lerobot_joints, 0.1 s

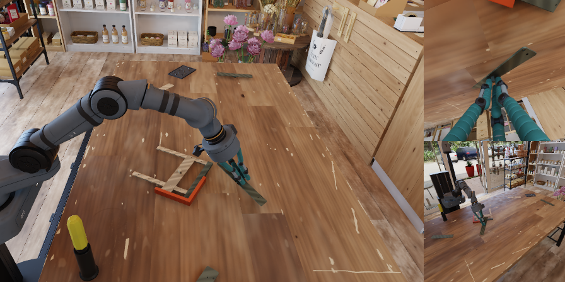R joints -29 29 45 64 -10 47 -38, 809 79 84, 51 2 -86, -36 91 -20, 10. Torso joints 585. Base. Camera 589 -669 802, 11 79 -60, 99 -9 6
{"j1.pos": -29.1, "j2.pos": 29.5, "j3.pos": 45.3, "j4.pos": 63.8, "j5.pos": -10.2, "j6.pos": 46.7, "j7.pos": -38.4, "grip.pos": 8, "t1.pos": 585.4, "forward.pos": 0.0, "left.pos": 0.0, "turn_left.pos": 0.0}

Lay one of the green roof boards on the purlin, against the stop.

{"j1.pos": -38.6, "j2.pos": 32.9, "j3.pos": 45.1, "j4.pos": 63.0, "j5.pos": -30.3, "j6.pos": 54.4, "j7.pos": -10.9, "grip.pos": 5, "t1.pos": 585.4, "forward.pos": 0.0, "left.pos": 0.1, "turn_left.pos": 0.0}
